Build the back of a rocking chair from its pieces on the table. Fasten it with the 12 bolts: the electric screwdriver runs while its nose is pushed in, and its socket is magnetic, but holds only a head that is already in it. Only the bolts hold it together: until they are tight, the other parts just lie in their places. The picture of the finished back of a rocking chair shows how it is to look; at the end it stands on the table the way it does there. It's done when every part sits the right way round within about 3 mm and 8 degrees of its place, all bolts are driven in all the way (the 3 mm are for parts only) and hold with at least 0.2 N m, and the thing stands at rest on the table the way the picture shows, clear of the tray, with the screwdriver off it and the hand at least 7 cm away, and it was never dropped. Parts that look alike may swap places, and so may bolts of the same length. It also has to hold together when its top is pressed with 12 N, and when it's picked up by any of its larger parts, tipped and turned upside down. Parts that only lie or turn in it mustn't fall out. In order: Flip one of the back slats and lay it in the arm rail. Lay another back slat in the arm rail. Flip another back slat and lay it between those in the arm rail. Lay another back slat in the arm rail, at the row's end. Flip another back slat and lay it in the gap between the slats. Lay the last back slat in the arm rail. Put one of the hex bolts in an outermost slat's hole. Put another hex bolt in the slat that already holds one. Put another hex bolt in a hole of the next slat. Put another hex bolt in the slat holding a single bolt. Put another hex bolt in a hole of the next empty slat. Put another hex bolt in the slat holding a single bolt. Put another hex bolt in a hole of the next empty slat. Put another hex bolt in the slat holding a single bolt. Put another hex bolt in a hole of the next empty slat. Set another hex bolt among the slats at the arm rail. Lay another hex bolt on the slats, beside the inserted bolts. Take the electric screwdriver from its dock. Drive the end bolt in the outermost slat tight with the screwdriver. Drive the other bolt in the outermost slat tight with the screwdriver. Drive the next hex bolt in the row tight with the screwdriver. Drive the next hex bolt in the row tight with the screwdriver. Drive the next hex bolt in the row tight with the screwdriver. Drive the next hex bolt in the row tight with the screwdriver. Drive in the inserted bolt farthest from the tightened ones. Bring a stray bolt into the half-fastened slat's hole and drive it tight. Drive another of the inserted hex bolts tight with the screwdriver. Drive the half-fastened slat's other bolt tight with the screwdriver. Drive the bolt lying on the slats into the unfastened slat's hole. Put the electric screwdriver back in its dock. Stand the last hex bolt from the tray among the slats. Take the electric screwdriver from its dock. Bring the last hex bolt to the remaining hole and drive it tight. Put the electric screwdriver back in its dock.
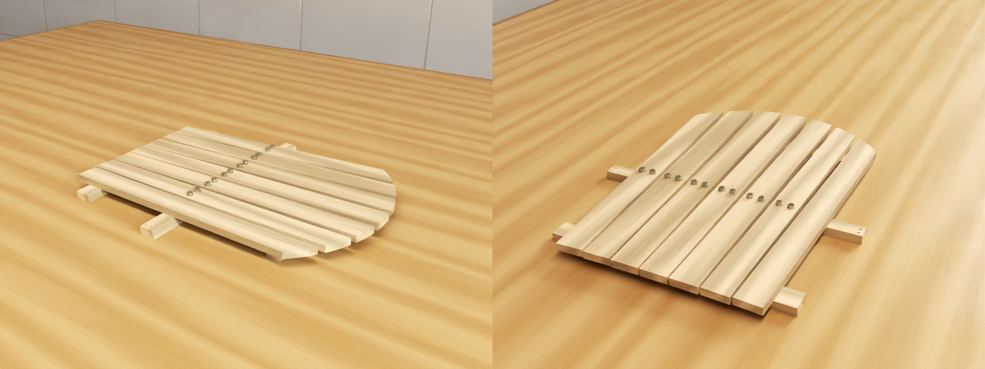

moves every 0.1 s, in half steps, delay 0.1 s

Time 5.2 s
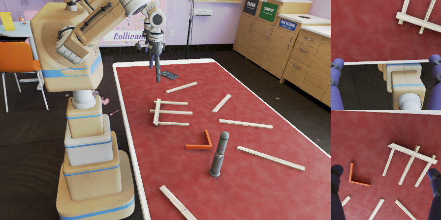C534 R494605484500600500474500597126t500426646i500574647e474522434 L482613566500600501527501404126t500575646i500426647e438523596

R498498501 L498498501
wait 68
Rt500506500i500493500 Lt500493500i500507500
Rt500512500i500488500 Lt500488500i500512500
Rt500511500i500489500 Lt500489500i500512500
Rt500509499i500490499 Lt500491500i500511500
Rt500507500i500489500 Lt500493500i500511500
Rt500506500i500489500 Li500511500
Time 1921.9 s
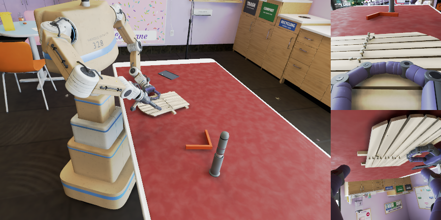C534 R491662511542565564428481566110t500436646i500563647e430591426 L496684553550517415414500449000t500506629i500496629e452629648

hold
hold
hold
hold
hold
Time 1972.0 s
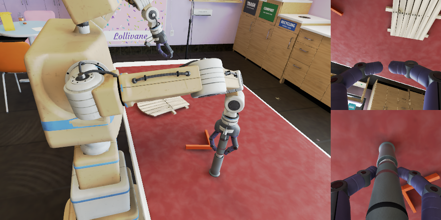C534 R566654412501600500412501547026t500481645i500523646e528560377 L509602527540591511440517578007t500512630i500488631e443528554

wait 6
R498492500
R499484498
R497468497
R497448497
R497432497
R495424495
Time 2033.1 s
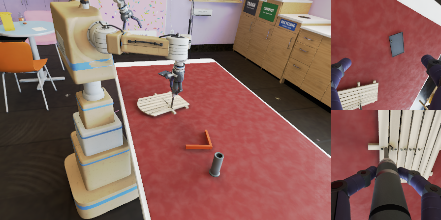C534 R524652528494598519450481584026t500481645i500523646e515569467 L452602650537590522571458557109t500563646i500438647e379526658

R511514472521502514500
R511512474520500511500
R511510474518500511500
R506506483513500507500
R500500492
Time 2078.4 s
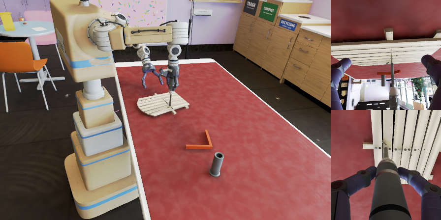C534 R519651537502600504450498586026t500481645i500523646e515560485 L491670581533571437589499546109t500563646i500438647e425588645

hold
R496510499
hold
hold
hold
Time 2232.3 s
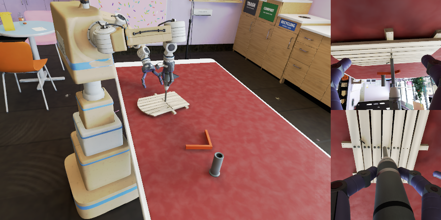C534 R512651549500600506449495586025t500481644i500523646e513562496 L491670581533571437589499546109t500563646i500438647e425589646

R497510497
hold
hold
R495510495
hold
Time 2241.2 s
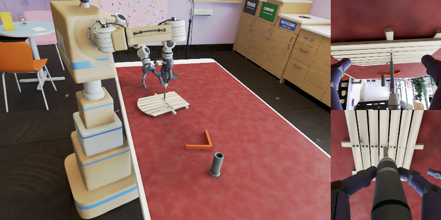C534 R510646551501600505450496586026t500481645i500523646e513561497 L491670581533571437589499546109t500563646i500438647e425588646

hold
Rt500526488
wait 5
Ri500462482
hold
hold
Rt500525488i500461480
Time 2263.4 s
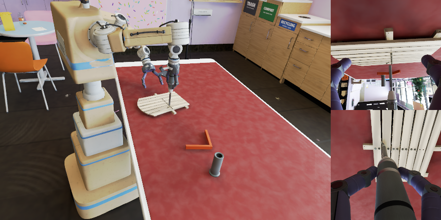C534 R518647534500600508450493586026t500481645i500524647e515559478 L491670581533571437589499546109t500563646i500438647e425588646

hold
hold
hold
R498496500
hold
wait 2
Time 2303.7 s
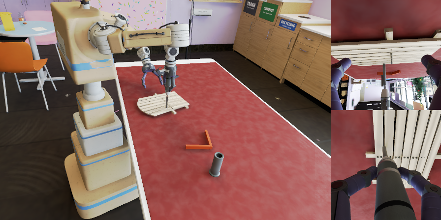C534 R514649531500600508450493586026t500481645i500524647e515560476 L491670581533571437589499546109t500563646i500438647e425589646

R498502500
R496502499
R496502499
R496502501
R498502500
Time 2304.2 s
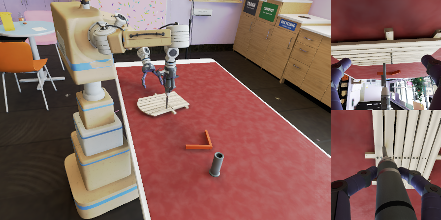C534 R514651531500600508450493586026t500482645i500524647e515561476 L491670581533571437589499546109t500563646i500438647e425589646

hold
hold
hold
R496502499
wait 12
Re504580491
Le501498494
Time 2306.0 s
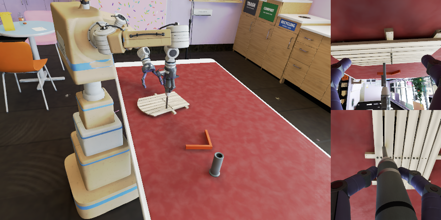C534 R514651531500600508450493586026t500482644i500524647e515561476 L491670581533571437589499546109t500563646i500438647e425589646

hold
hold
hold
hold
hold
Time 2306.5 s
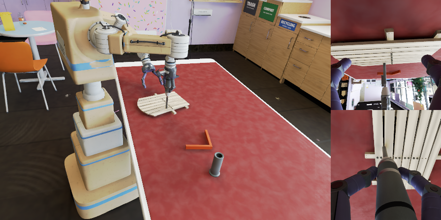C534 R514651531500600508450493586025t500482644i500524647e516569475 L491671581533571437589499546109t500563646i500438647e425588646

hold
hold
hold
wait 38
R498498500
R498496500
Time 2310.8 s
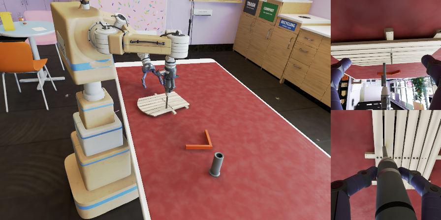C534 R514651531500600508450493586025t500482644i500524647e516569475 L491670581533571437589499546109t500563646i500438647e425588646

R498494500e500492502
R496492499 Le499502496
R496490499
R498488501
R496490499t500525488e499488504
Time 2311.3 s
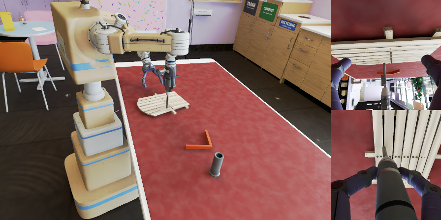C534 R514650531500600508450493586026t500482644i500524647e515567475 L491670581533571437589499546109t500563646i500438647e425588646

R498482501 Le501500496
R496482501
R496480501e500482502
R496486499
R498484500e500482502
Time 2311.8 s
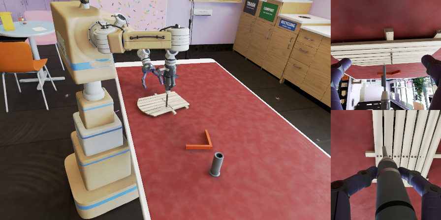C534 R514647531500600508450493586026t500482645i500524647e515563475 L491671581533571437589499546109t500563646i500438647e425589646

R498488500
hold
hold
hold
hold
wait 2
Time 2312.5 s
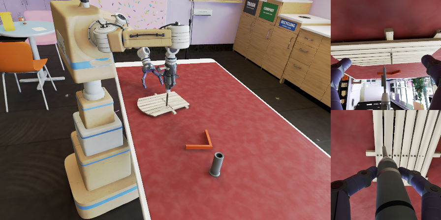C534 R514646531500600508450493586026t500482645i500524647e515560475 L491670581533571437589499546109t500563646i500438647e425588646

hold
hold
hold
hold
hold
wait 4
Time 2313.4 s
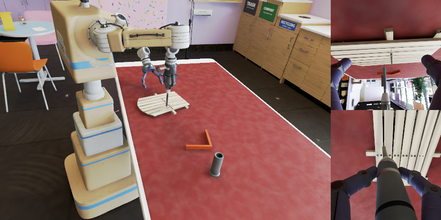C534 R514646531500600508450493586026t500482645i500524647e515560475 L491670581533571437589499546109t500563646i500438647e425588646

hold
hold
hold
hold
hold
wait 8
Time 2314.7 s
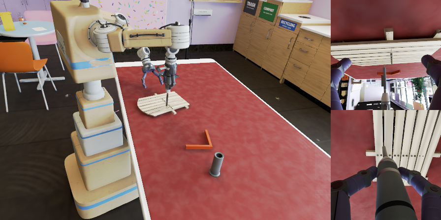C534 R514646531500600508450493586026t500482645i500524647e515560475 L491670581533571437589499546109t500563646i500438647e425588646

hold
hold
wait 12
R497494503
R497492505e498492508
R492490515e498484518
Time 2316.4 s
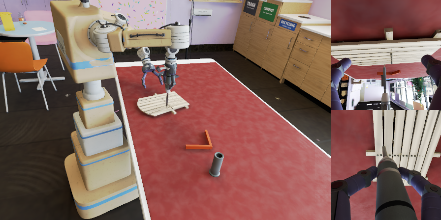C534 R514646531500600508450493586026t500482645i500524647e515560475 L491670581533571437589499546109t500563646i500438647e425588646

R487490526e497478530
R486488540e497472545
R484492547
R484492556502500500500
R479496559e491498560
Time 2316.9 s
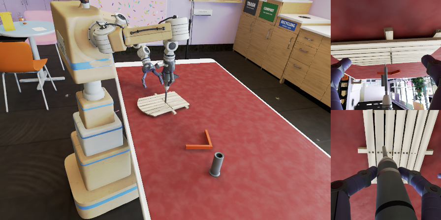C534 R512644538500600508449494586026t500482645i500524647e514555484 L491670581533571437589499546109t500563646i500438647e425588646

R476494562
R477494564
R480496561
R481498549
R485500535
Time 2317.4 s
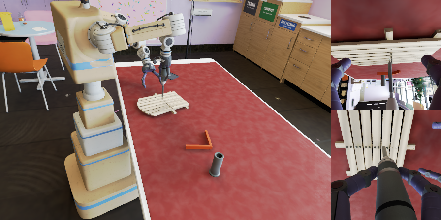C534 R507644555499600508450493586026t500482645i500524647e511555500 L491670581533571437589499546109t500563646i500438647e425588646

R490502522
R493504511
R495504503
hold
hold
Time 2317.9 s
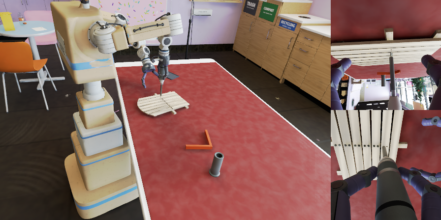C534 R505646561499600508450493586026t500482645i500524647e509557506 L491670581533571437589499546109t500563646i500438647e425588646

hold
hold
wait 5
Ri500461480
hold
hold
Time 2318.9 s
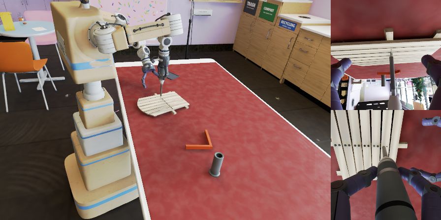C534 R505646561500600508450493586026t500482645i500524647e510557505 L491670581533571437589499546109t500563646i500438647e425588646

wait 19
Rt500524488
hold
hold
hold
hold
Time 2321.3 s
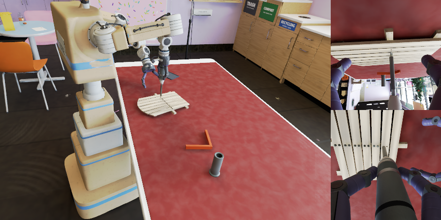C534 R505646561500600508450493586026t500482644i500524647e510557505 L491670581533571437589499546109t500563646i500438647e425588646

hold
hold
hold
hold
hold
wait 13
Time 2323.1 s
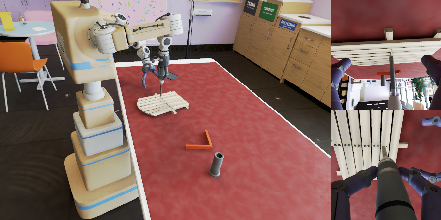C534 R505646561500600508450493586026t500482644i500524647e510557505 L491670581533571437589499546109t500563646i500438647e425588646

hold
hold
hold
hold
hold
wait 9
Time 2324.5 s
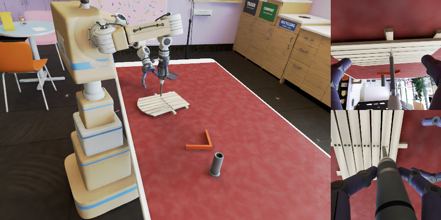C534 R505646561500600508450493586026t500482644i500524647e510557505 L491670581533571437589499546109t500563646i500438647e425588646

hold
hold
hold
hold
hold
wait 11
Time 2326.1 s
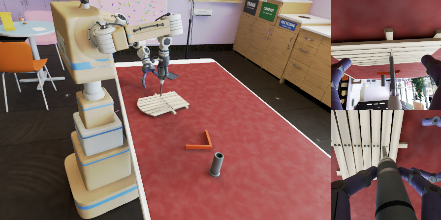C534 R505646561500600508450493586026t500482644i500524647e510557505 L491670581533571437589499546109t500563646i500438647e425588646

hold
hold
hold
hold
hold
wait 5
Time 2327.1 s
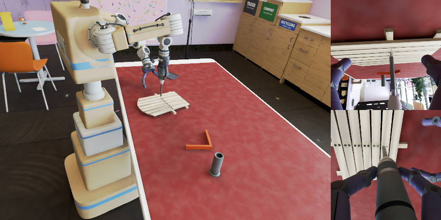C534 R505646561500600508450493586026t500482644i500524647e510557505 L491670581533571437589499546109t500563646i500438647e425588646

Rt500524489
hold
hold
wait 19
R500496498
R500498498
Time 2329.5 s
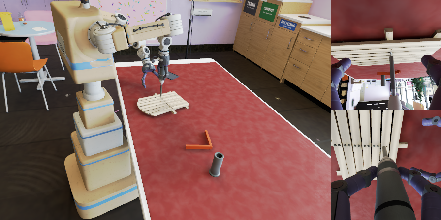C534 R505646561500600508450493586026t500481645i500524647e510557505 L491670581533571437589499546109t500563646i500438647e425588646

hold
hold
hold
hold
hold
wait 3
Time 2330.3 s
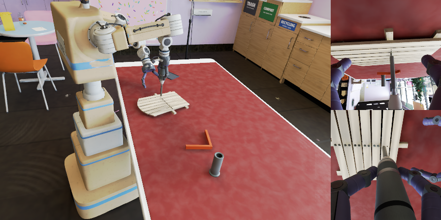C534 R505647561500600508450493586026t500481645i500524647e510557505 L491670581533571437589499546109t500563646i500438647e425588646

hold
hold
hold
hold
hold
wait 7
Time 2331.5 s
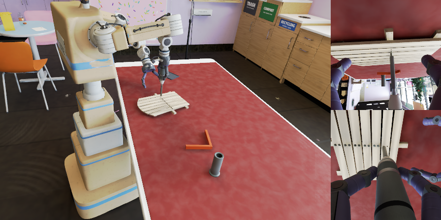C534 R505647561500600508450493586026t500481645i500524647e510557505 L491670581533571437589499546109t500563646i500438647e425588646

hold
hold
hold
hold
hold
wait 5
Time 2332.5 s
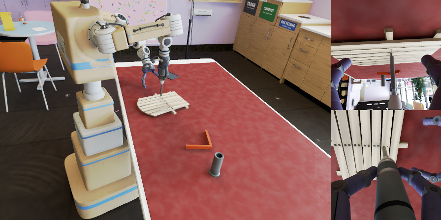C534 R505647561500600508450493586026t500481645i500524647e510557505 L491670581533571437589499546109t500563646i500438647e425588646

hold
hold
hold
hold
hold
hold
hold
R499496498
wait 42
R497496497
hold
hold
R498498500
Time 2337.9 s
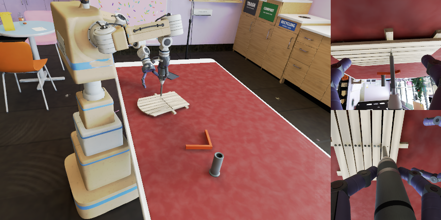C534 R505647561500600508450493586026t500481645i500524647e510557505 L491670581533571437589499546109t500563646i500438647e425588646

hold
R499498498
R499498498
R499500498
hold
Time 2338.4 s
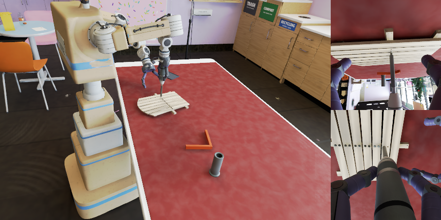C534 R505648561499600508450493586026t500481645i500524647e510558505 L491670581533571437589499546109t500563646i500438647e425588646

hold
R496496499
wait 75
Rt500525488
hold
hold
hold
R498498500
R498504500
R499508498
R499510498
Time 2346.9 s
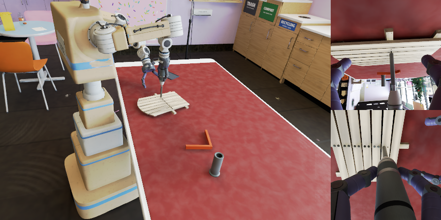C534 R505649561500600508450493586026t500482645i500524647e510559505 L491670581533571437589499546109t500563646i500438647e425588646

R497510497
R497510497
hold
R499506498
R497508497
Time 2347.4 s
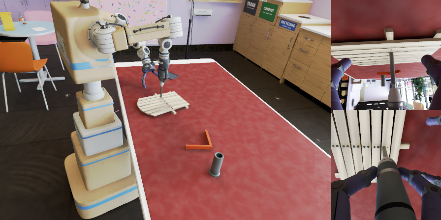C534 R505650561500600509450492586025t500482644i500524647e510560506 L491670581533571437589499546109t500563646i500438647e425588646

hold
R497508495t500524489
hold
R497510495
R497510497
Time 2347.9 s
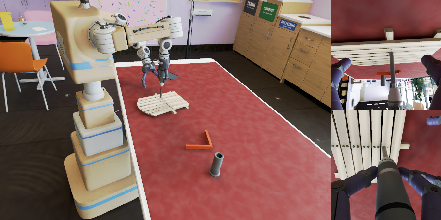C534 R505651561500600509450492586025t500482644i500524646e510560506 L491670581533571437589499546109t500563646i500438647e425589646

hold
hold
hold
R497510495
hold
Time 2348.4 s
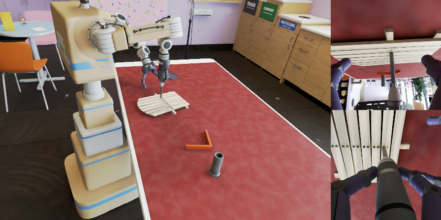C534 R505651561500600509450492586025t500482644i500524646e510560506 L491670581533571437589499546109t500563646i500438647e425589646

hold
hold
hold
R497510495
hold
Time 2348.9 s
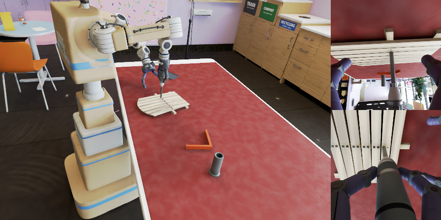C534 R505651561500600509450492586025t500482644i500524646e510560506 L491670581533571437589499546109t500563646i500438647e425589646

hold
hold
R497510497
hold
hold
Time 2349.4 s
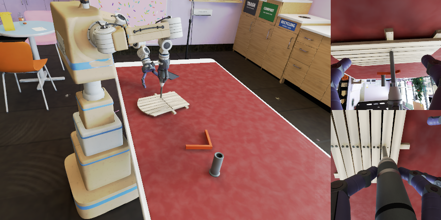C534 R505651561500600509450492586025t500482644i500524646e510561506 L491670581533571437589499546109t500563646i500438647e425589646

R497510495
hold
hold
hold
hold
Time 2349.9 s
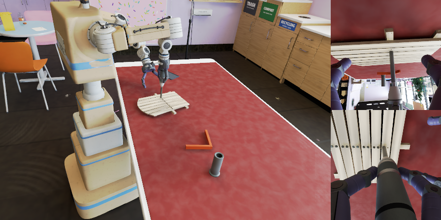C534 R505652561500600509450492586025t500482644i500524646e510561506 L491670581533571437589499546109t500563646i500438647e425589646

R497510495
hold
hold
hold
R497510497
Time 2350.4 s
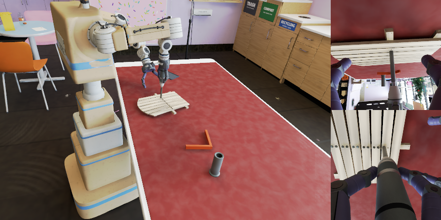C534 R505652561500600509450492586025t500482644i500524646e510561506 L491670581533571437589499546109t500563646i500438647e425589646

hold
hold
hold
hold
hold
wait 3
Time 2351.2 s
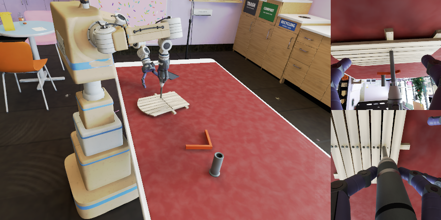C534 R505652561500600509450492586026t500482644i500524646e510561506 L491670581533571437589499546109t500563646i500438647e425589646

Re507616487
Le500502498
Rt500524489i500461480
hold
R495510495
